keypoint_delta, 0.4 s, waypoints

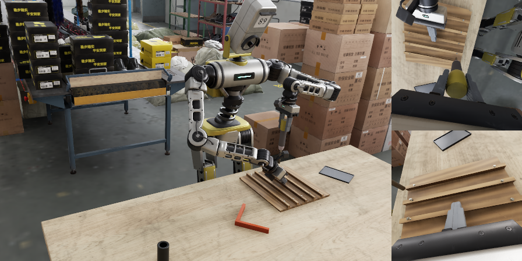R 445 860 1470, 61 71 34, 49 0 -87, 0. L 447 653 1605, -3 100 -1, -45 0 89, 36. Base. Camera 897, 2 39 92, 100 -5 0

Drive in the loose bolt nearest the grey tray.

R501504500496502504500502496 L485497492515500466483500530 B500500500
